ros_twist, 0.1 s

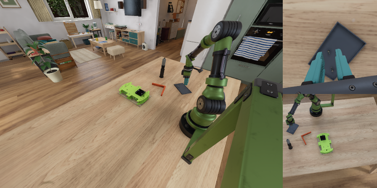R 209 -331 68, -16 -7 -98, -21 98 -3, 26. Camera 37 439 553, 50 -54 -67, -73 -68 0

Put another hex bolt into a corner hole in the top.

twist: {linear: {x: -0.006, y: -0.016, z: -0.096}, angular: {x: 0.00, y: 0.00, z: 0.00}}
gripper: {position: 0.026}
